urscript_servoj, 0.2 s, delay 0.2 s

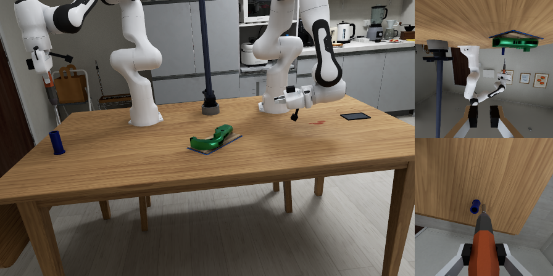R joints -6 -19 -34 136 -11 61 -138, 398 -658 327, 1 2 -100, 96 26 1, 31. L joints 2 18 -19 151 59 93 7, 339 275 139, -24 -96 -14, 97 -25 0, 16. Camera 1608 -130 519, -92 6 -38, 9 99 -7
servoj([-0.1019, -0.3378, -0.5894, 2.3820, -0.1966, 1.0601, -2.4032]) # right
rq_move(158) # right
servoj([0.0284, 0.3098, -0.3383, 2.6357, 1.0282, 1.6251, 0.1288]) # left
rq_move(203) # left

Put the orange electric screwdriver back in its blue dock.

servoj([-0.1353, -0.2980, -0.6760, 2.3649, -0.2059, 1.0331, -2.5133]) # right
rq_move(255) # right
servoj([0.0289, 0.3093, -0.3381, 2.6356, 1.0279, 1.6247, 0.1299]) # left
